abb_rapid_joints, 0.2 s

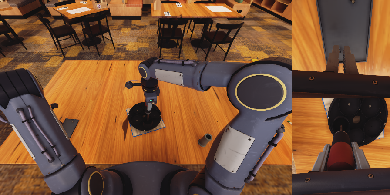R joints -36 30 -2 95 -17 67 -58, 413 -10 235, 0 1 -100, 99 17 0, 37. L joints 15 39 -46 96 21 41 -78, 357 524 40, 0 -1 -100, -24 -97 1, 8. Torso joints 480. Base. Head 0 50. Camera 50 2 729, 64 0 -77, 0 -100 0
T_ROB_R: MoveAbsJ [-35.7,30.4,-1.6,94.8,-16.9,66.9,-57.5], vmax, fine, tool0;
T_ROB_R: g_MoveTo 36.9;
T_ROB_L: MoveAbsJ [14.6,38.7,-45.6,95.5,21.5,40.9,-78.2], vmax, fine, tool0;
T_ROB_L: g_MoveTo 8.0;
Set_torso [480.2];
Set_base [0.0,0.0,0.0];
Set_head [0.1,50.3];

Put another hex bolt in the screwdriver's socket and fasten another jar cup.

T_ROB_R: MoveAbsJ [-35.7,30.3,-1.6,94.7,-16.8,67.2,-57.7], vmax, fine, tool0;
T_ROB_R: g_MoveTo 0.6;
T_ROB_L: MoveAbsJ [14.9,39.1,-45.3,95.6,21.8,40.4,-78.3], vmax, fine, tool0;
T_ROB_L: g_MoveTo 9.0;
Set_base [0.0,0.1,0.0];
